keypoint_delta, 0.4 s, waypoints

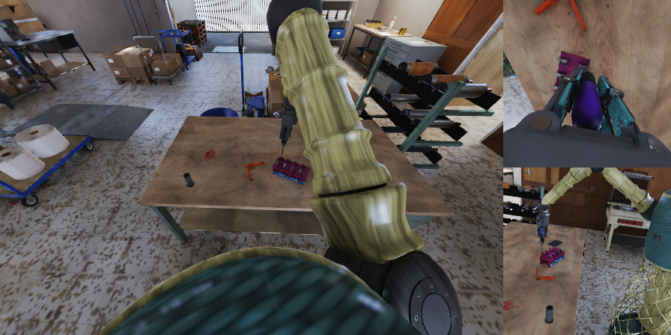R 201 598 822, -1 100 0, 47 0 88, 29. Base. Head -27 47. Camera 1618, 0 73 68, 100 0 0

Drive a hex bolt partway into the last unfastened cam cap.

R500496499508499512494499486 B500500500
